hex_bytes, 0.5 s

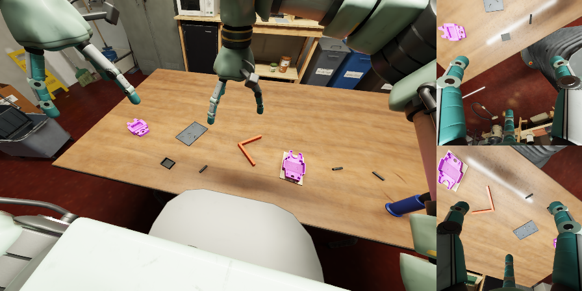R 37 251 350, 0 100 -1, -98 0 22, 142, tips 0 -82 147, 71 41 147, -71 41 147. L -250 168 277, 0 100 0, 98 0 -22, 142, tips 0 82 147, 71 -41 147, -71 -41 147. Base. Camera 550, 0 78 63, 100 0 0

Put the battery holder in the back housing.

8008068008008008000008008008008008008008008008008007FC801800800800000800800800800800800800800800800BCC804
